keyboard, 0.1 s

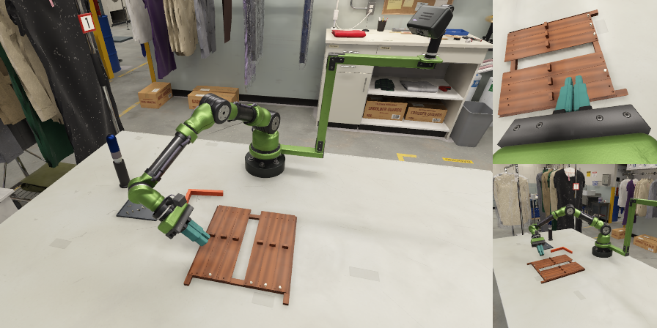R -133 623 544, 72 67 -18, -25 0 -97, 6. Camera 691, -1 56 83, 100 2 0

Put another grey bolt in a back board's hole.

> d16 s13 k2 e7 l3 x6
